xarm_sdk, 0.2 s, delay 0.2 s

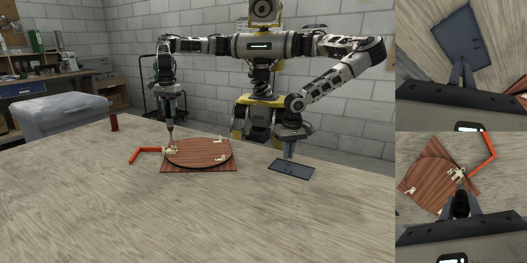R 509 -259 188, 0 0 -100, 0 -100 0, 31. L 408 221 44, 0 -1 -100, 65 -76 1, 9. Base. Camera 1280 328 481, -80 -47 -37, -49 87 -4
right.set_servo_cartesian([509.0, -258.7, 188.4, -179.8, -0.2, 0.0])
right.set_gripper_position(238)
left.set_servo_cartesian([407.8, 221.3, 43.5, 179.4, 0.2, 40.2])
left.set_gripper_position(67)
base.move(0.0, 0.0, 0.0)

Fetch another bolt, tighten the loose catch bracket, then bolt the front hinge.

right.set_servo_cartesian([509.2, -259.1, 189.2, -180.3, -0.5, 0.0])
right.set_gripper_position(160)
left.set_servo_cartesian([407.8, 221.4, 43.1, 179.4, 0.2, 40.2])
left.set_gripper_position(72)
base.move(0.0, -0.1, 0.0)
